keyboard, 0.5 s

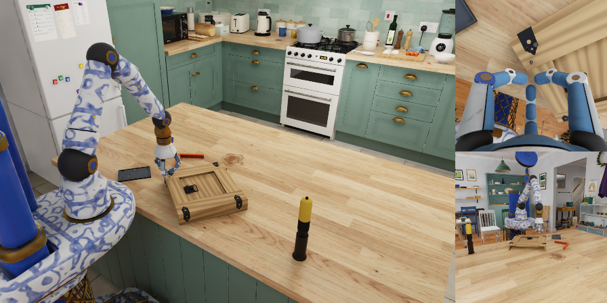R -256 781 1199, 0 100 0, 80 0 -60, 13, tips 0 -15 133, 13 7 133, -13 7 133. Base. Camera 868, 0 49 87, 100 0 0

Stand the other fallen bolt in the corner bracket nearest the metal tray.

> d2 f24 w19 e3 x12 thumb 0 1 0 index 0 0 1 middle 1 0 1
